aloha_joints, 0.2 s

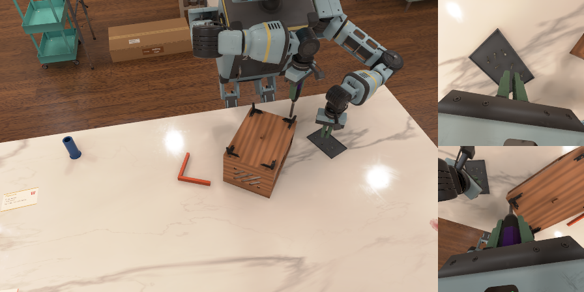R joints 143 11 -96 98 -65 85 51, 417 20 299, 0 1 -100, 56 -83 -1, 29. L joints 90 45 -77 116 70 -92 -140, 434 190 55, 0 0 -100, -48 -88 0, 8. Torso joints 404. Base. Camera 1256 -431 1082, -63 13 -76, 20 98 -1
[1.563, 0.784, -1.348, 2.026, 1.216, -1.603, -2.442, 0.08, 2.496, 0.189, -1.680, 1.718, -1.130, 1.486, 0.893, 0.26, 0.404, 0.000, 0.000, 0.000]

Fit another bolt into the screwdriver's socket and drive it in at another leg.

[1.563, 0.785, -1.348, 2.026, 1.215, -1.603, -2.442, 0.08, 2.488, 0.190, -1.686, 1.725, -1.138, 1.477, 0.897, 0.00, 0.404, 0.000, 0.000, 0.000]
